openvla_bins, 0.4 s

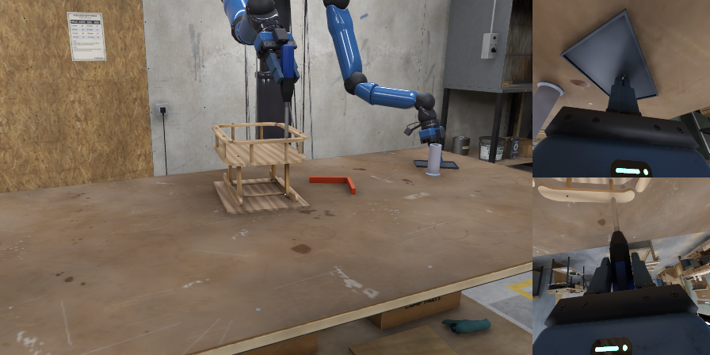R 52 -252 1138, 30 90 -33, 88 -13 46, 36. L 643 -64 1701, 22 97 -1, 76 -17 63, 2. Base. Camera 406, 0 -96 -26

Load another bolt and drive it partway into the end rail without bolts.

128 131 129 128 128 128 1 125 102 118 126 124 130 0 128 128 128
